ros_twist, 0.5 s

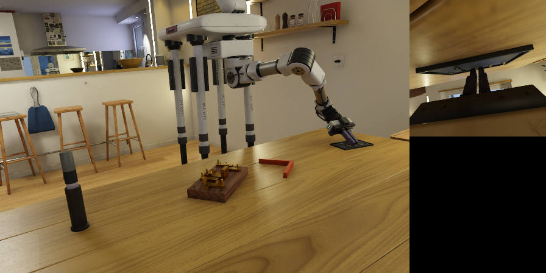R 691 260 19, 81 -18 -56, 22 98 0, 6. Base. Camera 1423 -922 399, -84 49 -24, 52 85 -7

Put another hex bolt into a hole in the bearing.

twist: {linear: {x: 0.002, y: 0.001, z: 0.026}, angular: {x: 0.00, y: 0.00, z: 0.00}}
gripper: {position: 0.006}
cmd_vel: {linear: {x: 0.000, y: 0.000}, angular: {z: 0.000}}
